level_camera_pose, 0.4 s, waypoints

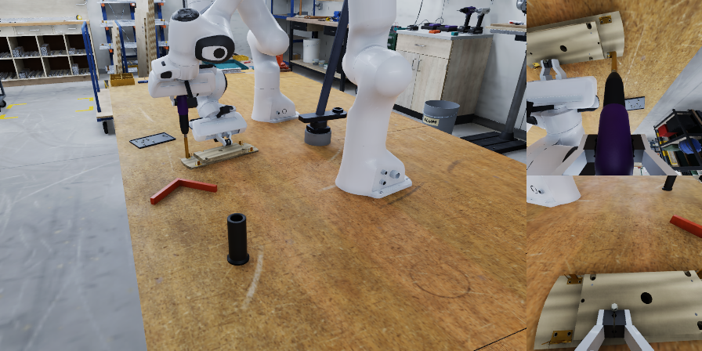R -129 471 1245, 45 54 -71, -84 0 -54, 2. L -256 303 1164, -20 90 38, -89 -1 -45, 34. Camera 509, 0 44 90, 100 0 0
R468618561545554429416500446002 L436576541480590538411499455034

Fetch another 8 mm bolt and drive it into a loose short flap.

R467616562544556430416500447000 L436569541481591538411500455000
